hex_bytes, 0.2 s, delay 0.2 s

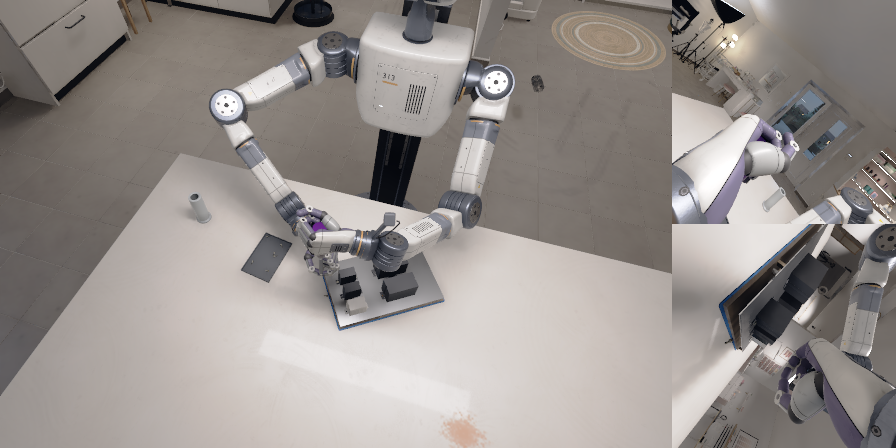R -20 914 450, -6 12 -99, 100 5 -6, 0, tips 18 40 106, 19 53 107, 7 44 67, -10 42 59, -21 41 54. L -68 691 502, -68 -6 73, 71 20 68, 0, tips 38 -65 101, 20 -36 72, 6 -34 72, -9 -30 70, -22 -31 70. Base. Camera 1784, 2 83 56, 100 -2 0

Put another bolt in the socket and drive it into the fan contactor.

7EC7FB801800800800FFF800800800800800800800800800800800800800800800800800800800800800FFF800800800800800800800800800800800800800800800800800800
